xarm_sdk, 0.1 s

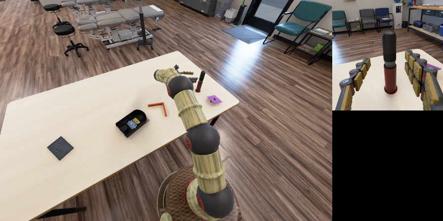R 806 -134 167, 8 -98 -21, -100 -9 0, 72. Base. Camera 53 183 793, 58 -8 -81, -13 -99 0
arm.set_servo_cartesian([806.4, -134.5, 167.4, 179.4, -78.1, -84.5])
arm.set_gripper_position(461)
base.move(0.0, 0.0, 0.0)

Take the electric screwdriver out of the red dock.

arm.set_servo_cartesian([807.0, -134.7, 167.1, 179.5, -78.1, -84.5])
base.move(0.1, -0.1, 0.0)
